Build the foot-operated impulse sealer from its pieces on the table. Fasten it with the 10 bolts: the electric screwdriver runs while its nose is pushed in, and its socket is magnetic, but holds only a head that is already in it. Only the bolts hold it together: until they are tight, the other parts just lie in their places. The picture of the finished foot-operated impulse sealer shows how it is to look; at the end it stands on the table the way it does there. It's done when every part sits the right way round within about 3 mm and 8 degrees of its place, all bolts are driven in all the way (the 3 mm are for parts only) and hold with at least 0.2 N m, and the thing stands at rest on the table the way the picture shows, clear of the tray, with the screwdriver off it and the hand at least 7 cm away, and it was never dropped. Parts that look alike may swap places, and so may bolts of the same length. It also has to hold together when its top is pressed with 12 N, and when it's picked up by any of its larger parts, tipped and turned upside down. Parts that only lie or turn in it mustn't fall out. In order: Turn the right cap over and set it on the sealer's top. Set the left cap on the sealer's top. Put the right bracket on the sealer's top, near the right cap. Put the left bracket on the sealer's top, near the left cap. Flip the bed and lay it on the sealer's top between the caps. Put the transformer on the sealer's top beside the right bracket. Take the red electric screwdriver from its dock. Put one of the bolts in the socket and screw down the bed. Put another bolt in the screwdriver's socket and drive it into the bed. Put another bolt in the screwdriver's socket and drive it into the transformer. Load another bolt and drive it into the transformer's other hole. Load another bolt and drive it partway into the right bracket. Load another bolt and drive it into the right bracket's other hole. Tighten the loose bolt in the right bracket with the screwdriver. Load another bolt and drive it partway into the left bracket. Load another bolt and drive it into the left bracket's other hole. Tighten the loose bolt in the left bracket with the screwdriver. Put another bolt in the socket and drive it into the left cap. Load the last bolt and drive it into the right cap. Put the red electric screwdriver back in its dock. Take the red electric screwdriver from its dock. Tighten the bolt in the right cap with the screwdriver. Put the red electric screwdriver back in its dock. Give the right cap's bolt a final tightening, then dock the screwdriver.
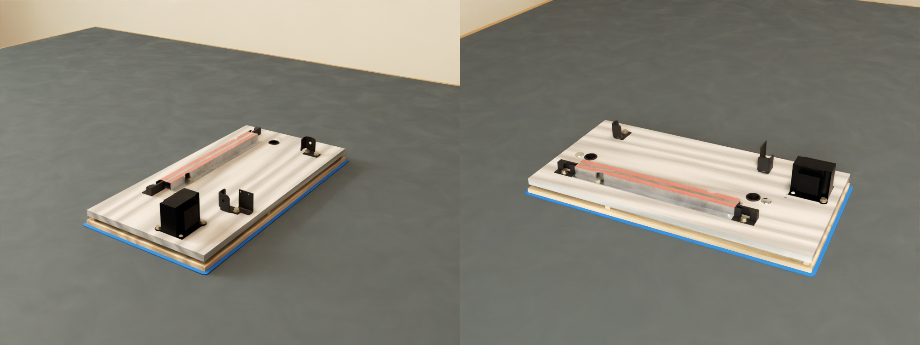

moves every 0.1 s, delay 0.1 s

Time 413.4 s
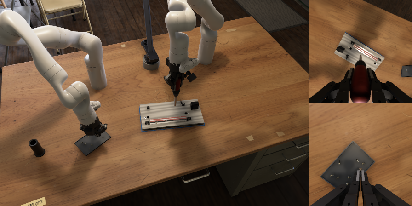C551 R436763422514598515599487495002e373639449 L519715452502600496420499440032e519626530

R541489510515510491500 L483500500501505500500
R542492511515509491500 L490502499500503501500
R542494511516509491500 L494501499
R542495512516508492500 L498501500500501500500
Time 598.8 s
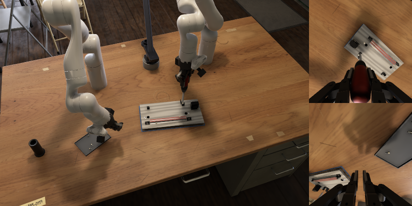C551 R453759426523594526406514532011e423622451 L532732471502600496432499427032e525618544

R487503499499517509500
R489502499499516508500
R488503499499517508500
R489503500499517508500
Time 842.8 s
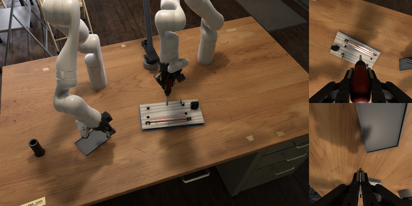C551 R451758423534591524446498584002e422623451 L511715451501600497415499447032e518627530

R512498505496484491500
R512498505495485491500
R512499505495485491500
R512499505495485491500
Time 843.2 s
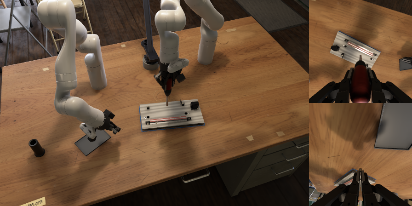C551 R456757425540588527428512569002e419624449 L511715451501600497415499447032e518627530

R512499505495485490500
R512499505494485490500
R511499505494486490500
R512499506494486490500
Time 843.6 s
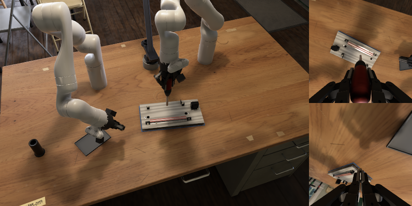C551 R461757427545584529417527549002e414626447 L511715451501600497415499447032e518627530

R512499506494486490500
R512498506494486490500
R512498505493486489500
R512499505493486489500
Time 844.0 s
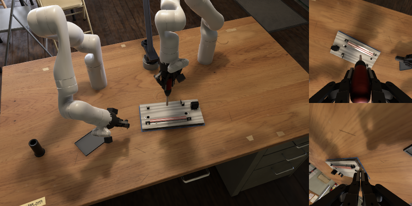C551 R467757429550580532414543527002e410628444 L511715451501600497415499447032e518627530

R512499505493487489500
R512499505493487489500
R511499505493487489500
R512500505492487489500
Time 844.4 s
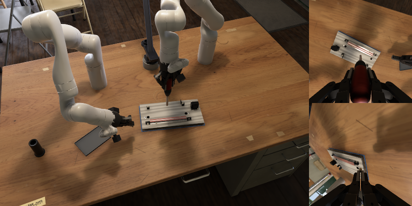C551 R472756431556576534419558504002e406632442 L511715451501600497415499447032e518627530

R511500505492488489500
R512499506492488489500
R512499505492488489500
R512500505492488488500
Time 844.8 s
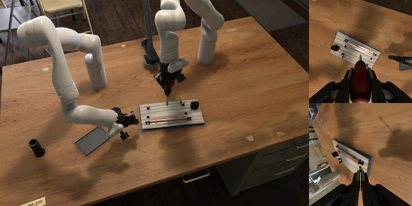C551 R477756433561571536430569482002e401636439 L511715451501600497415499447032e518627530

R511500505491489488500
R511499506491489488500
R512499507491489488500
R512500505491489488500
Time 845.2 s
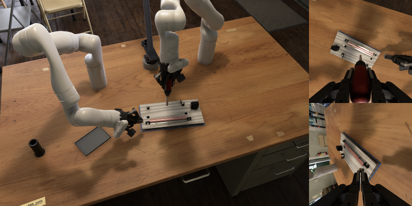C551 R483756435566565539448576461002e396642435 L511715451501600497415499447032e518627530

R512501505491490488500
R512500505491490488500
R511500505491490488500
R512500505490490488500
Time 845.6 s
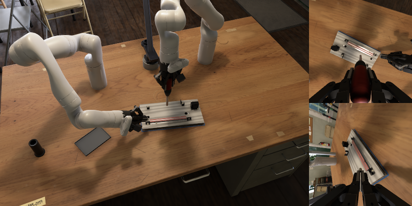C551 R488756437570558541469577443002e391649432 L511715451501600497415499447032e518627530

R513500506490490487500
R513499505490491487500
R512500504490492487500
R512500505490491487500
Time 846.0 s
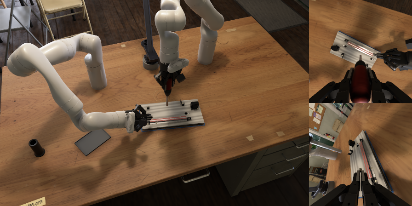C551 R494756439574551543492570429002e387657428 L511715451501600497415499447032e518627530

R512500506490491487500
R512500505489492488500
R512500505489493487500
R512499505489493487500
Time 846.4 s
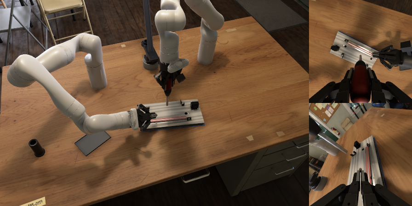C551 R499756441577545545514557419002e383667425 L511715451501600497415499447032e518627530

R511500505489493487500
R512500506489493487500
R512501506489493487500
R512500506489493487500
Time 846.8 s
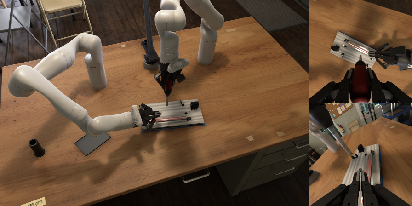C551 R505755443580537547533538414002e380678422 L511715451501600497415499447032e518627530

R512500505489494487500
R512501506489495486500
R510501506489495487500
R508501505490495489500
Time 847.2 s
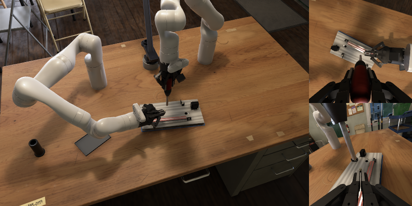C551 R510755446582529549546515413002e378690420 L511715451501600497415499447032e518627530

R507499504492497492500
R505500504495498494500
R503500503
R501500500499499498500
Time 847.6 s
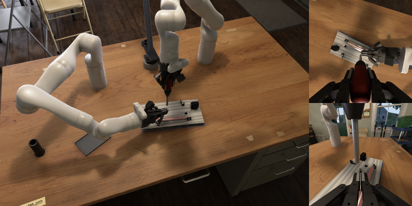C551 R513755448583525550552498415002e378698419 L511715451501600497415499447032e518627530

hold
R500500500500500500500
hold
hold
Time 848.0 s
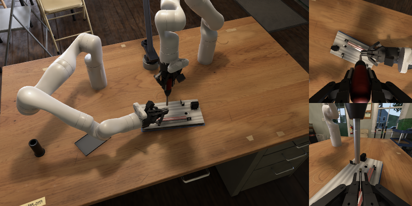C551 R514755448583524550553497415002e378699419 L511715451501600497415499447032e518627530

hold
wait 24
L501501499
L502504498
L503508497
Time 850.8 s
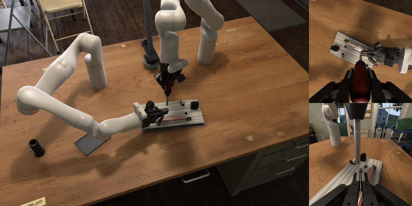C551 R514755448583524550552497415002e378699419 L511716451501600497415499447032e518627530

L502509496
L502507497
L501504500
L501502500
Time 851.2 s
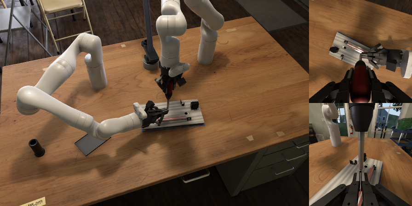C551 R514755448583524550552497415002e378699419 L512719450501600497415499447032e517628528

hold
L500500500
L501500501
hold
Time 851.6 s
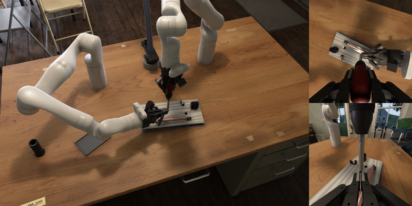C551 R514755448583524550552497415002e378699419 L512720450501600497415499447032e517628528

R500499500 L499499502
L498499501
L498500499
L500500497
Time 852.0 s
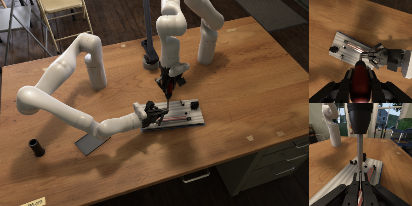C551 R514755448583524550552497415002e378699419 L512720450501600497415499447032e517628529

L502500498
L502500500
L501500502e497501502
L500500502500497500500
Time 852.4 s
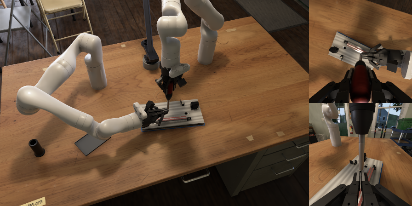C551 R514755448583524550552497415002e378699419 L512720450501600497415499447032e518628528

L499501501500492500500
L499501500500487500500
L500501499500483500500
L500500499500481500500
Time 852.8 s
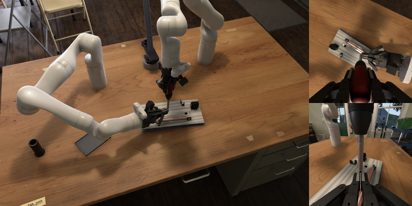C551 R514755448583524550552497415002e378699419 L512720450501600497424499435032e516629528

R500499501 L500500500500481500500
L500500500500481500500
L499500500500481500500
L500500500500481500500e491508500
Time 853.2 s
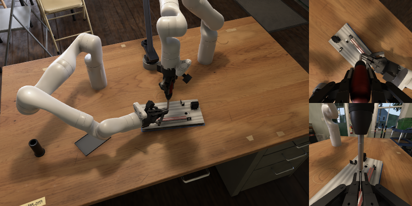C551 R514755448583524550552497415002e378699419 L512720449502600498445499416032e514631528

L500501500499481500500
L499501500499481500500
L499500500500481499500
L499500499500481500500
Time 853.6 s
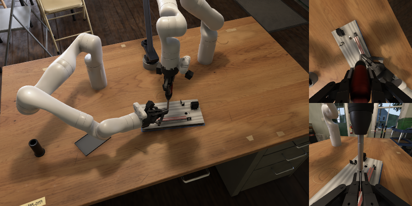C551 R513755448583525550552497415002e378699419 L512720448503600498472499404032e511634528

L500500499499481501500
L501500499499481501500
L500500500499481500500
L500499499500481500500
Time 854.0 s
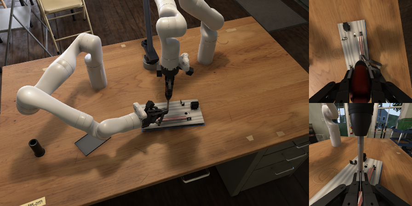C551 R514755448583524550552497415002e377699419 L513720447504600499500499400032e509636528

L500499499500481500500e493507499
L500500500499481500500
L500500500499482500500
L500500500
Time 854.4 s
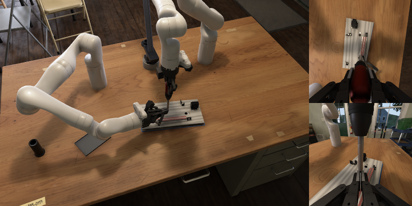C551 R514755448583524550552497415002e378699419 L513720447504600500528499404032e506639527

L500500499500501500500
L500500500499505500500
hold
hold
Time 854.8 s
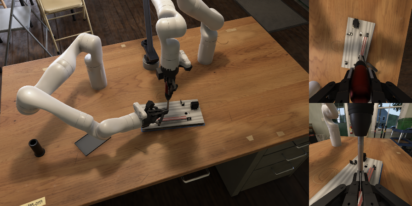C551 R514755448583524550552497415002e378699419 L513720447504600500530499404032e506639527

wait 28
R500500500500500500514
R500500500500500500505
hold
L500499500
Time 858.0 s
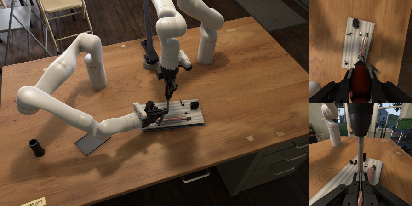C551 R514755448583524550552497415009e378699419 L514721447504600500529499404032e506639527

hold
hold
hold
hold
hold
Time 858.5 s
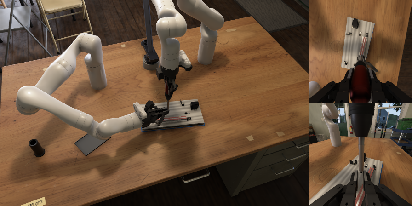C551 R514755448583524550552497415011e378699419 L514721447504600499529498404032e506639528

hold
R499500500
R496500498 L500497500500501500500
R492501495 L501494499500502500500
R488502489500499500500 L504491499500505500500
R486504485500498500500 L508491500500508500500
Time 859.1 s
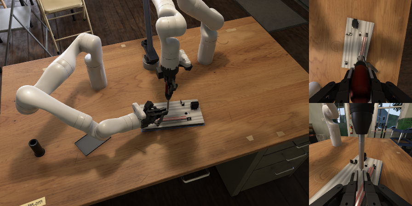C551 R512755447583524550552497415011e376699420 L514720447504600499528498404032e506639528

R492506483499497500500 L511493499500512501500
R504509483498495501511 L515495499500515500500
R520511486497492501500 L518500499500517500500e509493497
R533511490497490501500 L518503500500519500500
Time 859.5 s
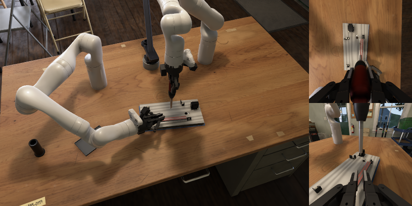C551 R509758440581526553556496417011e378699419 L518717447504600499511499401032e510635527

R541511496497490501500 L519507499500519500500
R543510500497491501500 L518508498500518500500
R539508503497492501500 L518510498500518500500
R534506505498493501500 L517510498500518500500
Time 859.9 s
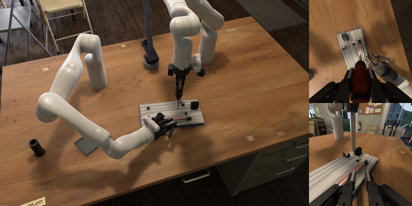C551 R524762437572529563567493426022e401702411 L525720447503600499483499401032e514632526

R526504506498495501500 L517511499500518500500
R518503506499496500500 L516511499499518500500e506496497
R511501503499498500500 L516513499499518500500
R507501502 L515513498500518500500
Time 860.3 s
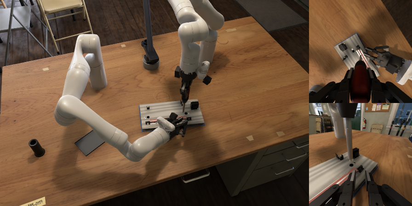C551 R536764439566531568573492432022e417703410 L532725447502600498457499410032e518630524

L512512499500516500500
L510510500500514499500
L506507500499510499500
L504504500499506500500
